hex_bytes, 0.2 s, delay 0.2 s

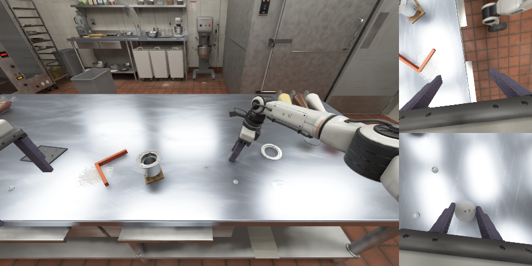R 152 488 482, -24 97 5, 36 4 93, 55. L -425 334 206, 0 100 1, 0 1 -100, 128. Base. Head 0 37. Camera 503, 0 61 79, 100 0 0

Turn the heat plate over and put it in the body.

8237D77748088287E495F8B57EB7C47BC8A57C6500800800800800800
